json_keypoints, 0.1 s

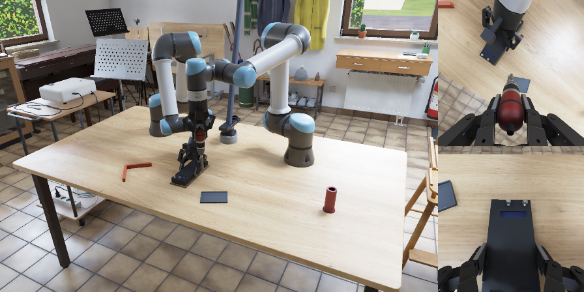R 424 1 31, 58 0 -82, 0 -100 0, 72. L 492 111 263, -1 1 -100, -61 80 1, 34. Camera 1565 768 819, -79 -42 -44, -46 89 -2
{"right": {"points": [354.9, 1.2, 129.3, 424.0, 46.9, 31.1, 424.3, -44.6, 31.4]}, "left": {"points": [492.6, 110.0, 382.6, 475.6, 132.8, 263.0, 508.2, 90.1, 262.3]}}

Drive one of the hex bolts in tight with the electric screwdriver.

{"right": {"points": [355.1, 1.0, 129.4, 424.0, 41.4, 31.3, 424.3, -39.0, 31.3]}, "left": {"points": [503.7, 58.1, 378.6, 491.0, 76.9, 258.8, 515.1, 40.1, 258.5]}}
